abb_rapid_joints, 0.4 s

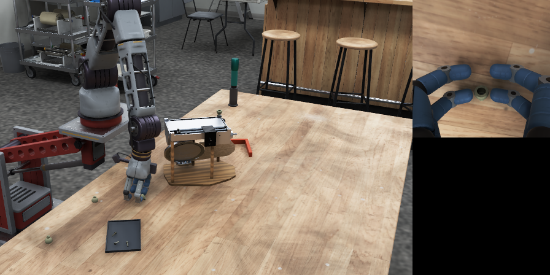R joints 39 42 117 -14 27 -129, 638 -312 7, -14 -3 -99, -23 97 0, 22, tips 18 -19 130, 18 18 129, -18 19 129, -18 -20 129. Torso joints 380. Base. Camera 1390 -1491 825, -36 84 -40, 91 41 2
MoveAbsJ [38.7,41.5,117.0,-14.1,27.3,-129.2], vmax, fine, tool0;
g_MoveTo 21.6;
Set_thumb [18.4,-19.3,129.9];
Set_index [18.4,18.3,129.1];
Set_middle [-18.4,19.5,129.2];
Set_ring [-18.4,-19.6,129.2];
Set_torso [380.0];
Set_base [0.0,0.0,0.0];

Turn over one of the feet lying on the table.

MoveAbsJ [38.7,42.2,116.9,-14.4,26.7,-128.9], vmax, fine, tool0;
g_MoveTo 25.9;
Set_thumb [18.4,-21.3,130.8];
Set_index [18.4,20.7,131.0];
Set_middle [-18.4,21.3,130.4];
Set_ring [-18.4,-21.4,130.5];
Set_base [0.0,0.2,0.0];
